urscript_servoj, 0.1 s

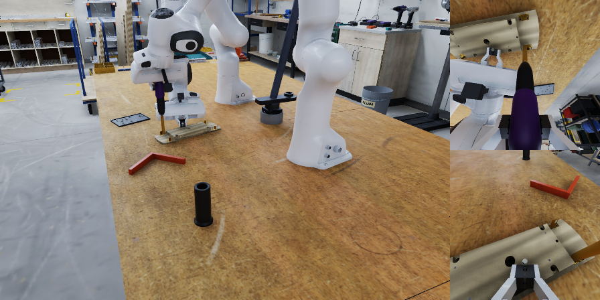R joints 10 29 25 140 128 40 3, 400 -18 39, 14 83 -55, 99 -17 1, 2. L joints 13 8 27 135 36 24 -77, 482 -5 204, 4 -42 -91, 100 8 0, 34. Camera 692 1173 509, -33 -84 -44, -93 37 0
servoj([0.1722, 0.5054, 0.4282, 2.4477, 2.2332, 0.6944, 0.0567]) # right
rq_move(249) # right
servoj([0.2273, 0.1458, 0.4701, 2.3532, 0.6196, 0.4222, -1.3405]) # left
rq_move(146) # left

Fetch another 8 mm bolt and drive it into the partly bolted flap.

servoj([0.1743, 0.5116, 0.4271, 2.4437, 2.2357, 0.6927, 0.0540]) # right
rq_move(255) # right
servoj([0.2281, 0.1553, 0.4704, 2.3536, 0.6202, 0.4133, -1.3438]) # left
rq_move(255) # left
